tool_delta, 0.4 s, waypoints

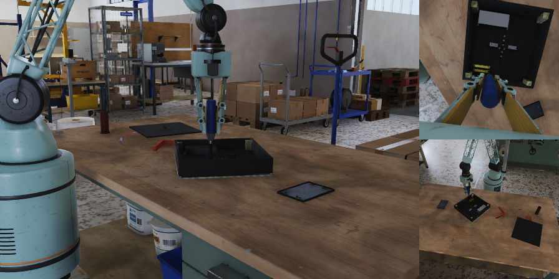R 4 255 1334, 0 100 0, 99 0 13, 31. Base. Camera 419, 0 22 98, 100 0 0

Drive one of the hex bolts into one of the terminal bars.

R500499503500500500469 B500500500
